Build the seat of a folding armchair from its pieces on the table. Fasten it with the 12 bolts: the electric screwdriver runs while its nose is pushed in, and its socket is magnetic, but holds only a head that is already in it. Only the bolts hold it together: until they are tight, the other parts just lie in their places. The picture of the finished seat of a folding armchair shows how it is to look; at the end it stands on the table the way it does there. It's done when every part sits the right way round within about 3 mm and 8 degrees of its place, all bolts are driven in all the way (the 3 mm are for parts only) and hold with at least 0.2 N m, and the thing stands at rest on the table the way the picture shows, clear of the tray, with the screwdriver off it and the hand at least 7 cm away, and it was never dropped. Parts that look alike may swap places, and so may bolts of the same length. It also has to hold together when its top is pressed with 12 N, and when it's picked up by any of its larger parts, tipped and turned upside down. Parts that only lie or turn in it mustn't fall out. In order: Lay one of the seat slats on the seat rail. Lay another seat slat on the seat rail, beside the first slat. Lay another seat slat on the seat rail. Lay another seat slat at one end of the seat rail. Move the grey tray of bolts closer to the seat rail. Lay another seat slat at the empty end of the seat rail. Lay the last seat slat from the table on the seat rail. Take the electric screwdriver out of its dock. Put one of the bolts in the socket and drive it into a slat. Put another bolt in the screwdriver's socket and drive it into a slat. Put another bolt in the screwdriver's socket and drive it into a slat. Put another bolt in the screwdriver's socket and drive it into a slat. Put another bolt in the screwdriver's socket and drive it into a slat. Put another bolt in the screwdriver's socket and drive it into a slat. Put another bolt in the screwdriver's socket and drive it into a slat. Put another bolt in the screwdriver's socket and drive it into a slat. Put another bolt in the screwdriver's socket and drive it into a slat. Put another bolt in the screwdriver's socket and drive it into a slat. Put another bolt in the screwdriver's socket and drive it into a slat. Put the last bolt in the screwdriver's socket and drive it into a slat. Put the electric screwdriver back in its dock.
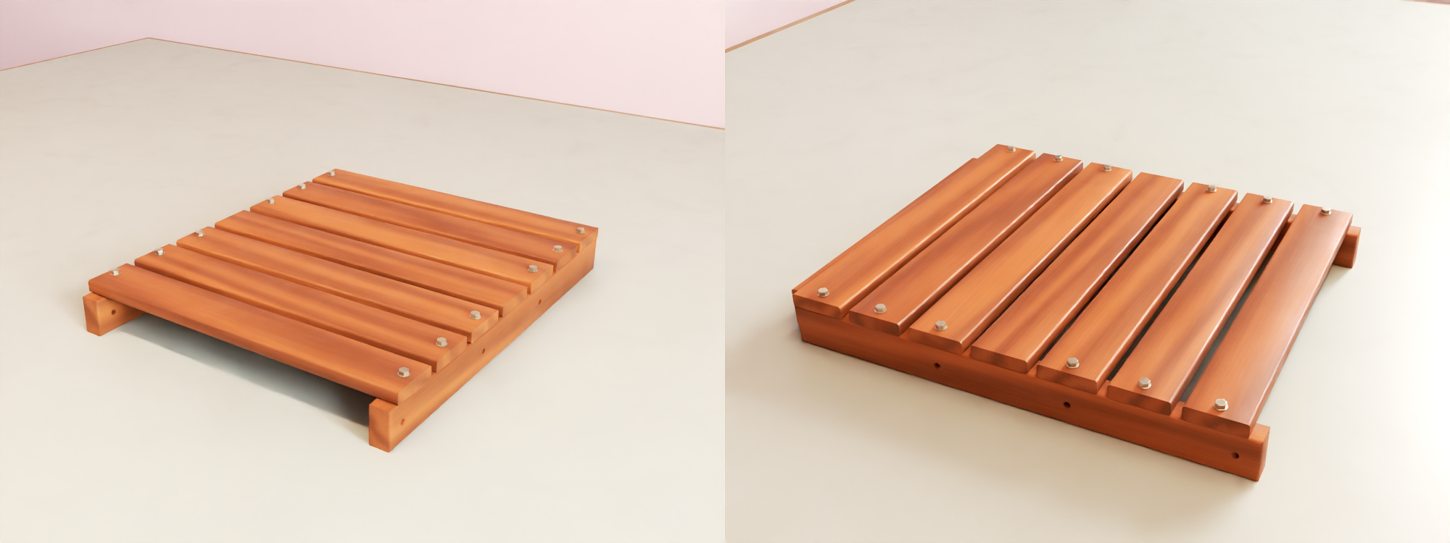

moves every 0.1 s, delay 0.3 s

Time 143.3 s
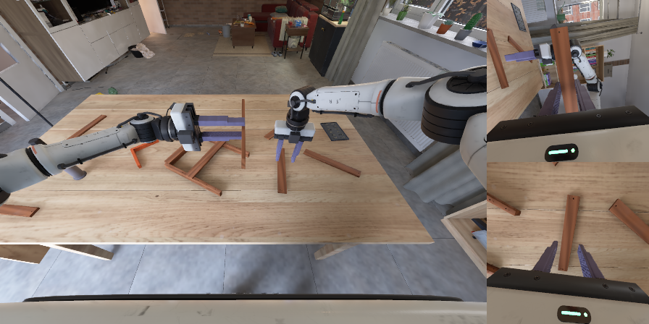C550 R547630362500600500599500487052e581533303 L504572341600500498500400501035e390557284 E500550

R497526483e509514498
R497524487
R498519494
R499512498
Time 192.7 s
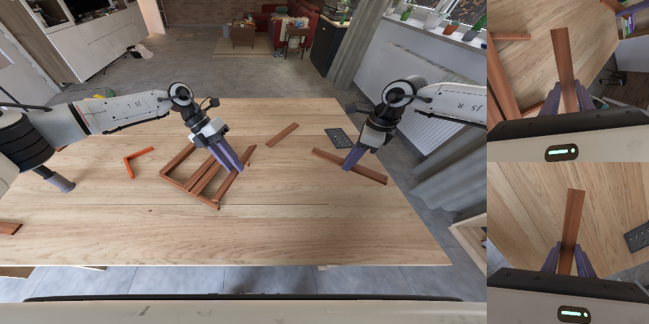C550 R594613342500600501557500582035e623530274 L496610334549582471572443461035e410545300 E500550

R484462475 L477516526519499529500
R485467476 L481519521516499523500
R486471479 L487522515512499517500
R489477484 L493523508507499509500
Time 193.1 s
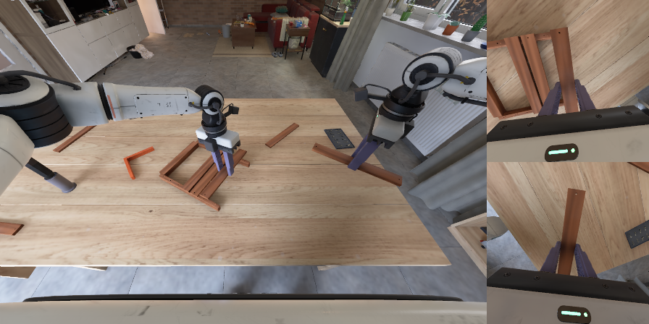C550 R588599332500600501557500582035e627524267 L487622342508599491586488450035e423535304 E500550

R493485489 L498520502503500503500
R496492494 L500512499
L500504499
hold
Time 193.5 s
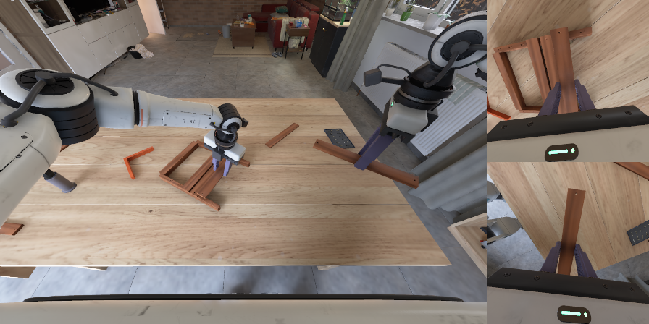C550 R582585323500600500557500582035e628521263 L480632349481598510585522452035e434535306 E500550

hold
hold
hold
hold
hold
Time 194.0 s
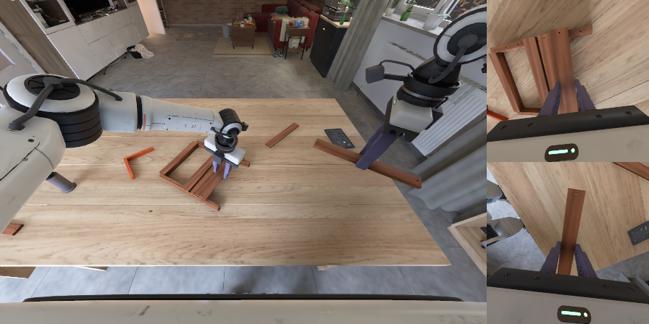C550 R581584322499600500557501582035e628520263 L480634349481598510585522452035e435536306 E500550

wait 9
L501502501
L501504501
L501504500
L501502500
L500502500
L500503500
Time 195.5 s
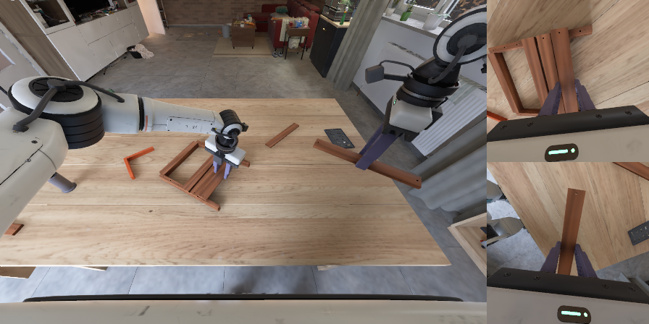C550 R581584322500600500557501582035e628520263 L481635349481598510585522452035e435537306 E500550

L500503500
L500502500
hold
L500501500
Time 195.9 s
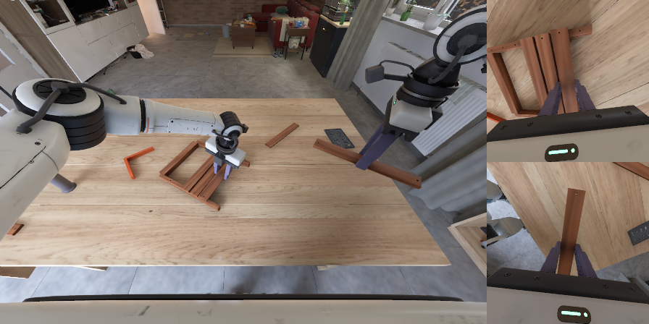C550 R581584322500600500557501582035e628520263 L481636349481598510585522452035e436538306 E500550

L500502500
L499502500
hold
L500501500
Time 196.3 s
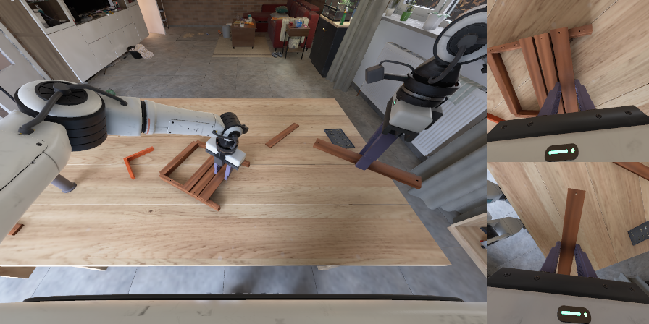C550 R581584322500600500557501582035e628520263 L481637349481598510585522452035e436538306 E500550

hold
L500501500500500500514
L500501500500500500505
hold
